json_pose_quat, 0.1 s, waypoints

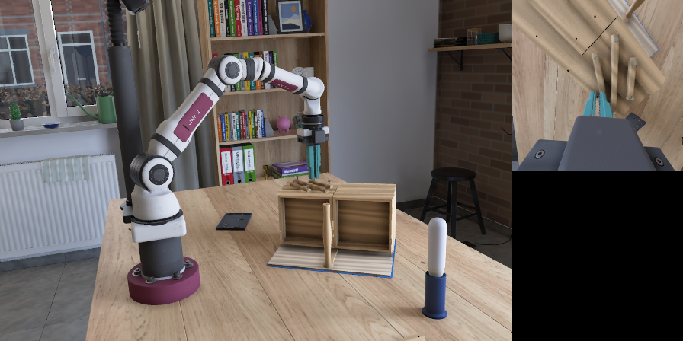R 459 158 193, 0 0 -100, -99 -11 0, 6. Camera -18 -1036 523, 24 94 -23, 96 -26 -6
{"arm": {"position": [0.459, 0.158, 0.193], "rotation": [0.000, 0.745, -0.667, -0.002], "gripper": 0.006}}

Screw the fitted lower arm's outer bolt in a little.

{"arm": {"position": [0.458, 0.157, 0.192], "rotation": [0.000, 0.645, -0.764, -0.001], "gripper": 0.007}}
